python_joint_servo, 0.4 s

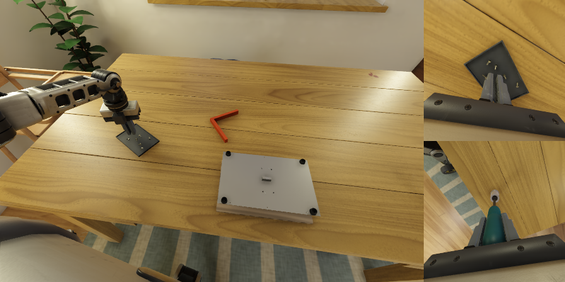R joints 83 65 -60 60 -105 108 -93, 461 -542 290, -1 0 -100, 100 -8 -1, 31. L joints 52 58 -65 66 -104 75 30, 468 457 37, 0 0 -100, 42 -91 0, 7. Torso joints 430. Base. Head 18 50. Camera 114 23 539, 61 20 -77, 31 -95 0
right.servo_j([1.440, 1.127, -1.053, 1.045, -1.833, 1.890, -1.630])
right.gripper.move(0.031)
left.servo_j([0.907, 1.015, -1.131, 1.157, -1.821, 1.317, 0.524])
left.gripper.move(0.007)
torso.move(0.430)
base.move(0.000, 0.000, 0.000)
head.move(0.312, 0.873)

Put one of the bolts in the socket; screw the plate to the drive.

right.servo_j([1.442, 1.126, -1.053, 1.044, -1.834, 1.892, -1.631])
right.gripper.move(0.021)
left.servo_j([0.905, 1.006, -1.131, 1.143, -1.825, 1.309, 0.536])
left.gripper.move(0.008)
head.move(0.311, 0.872)
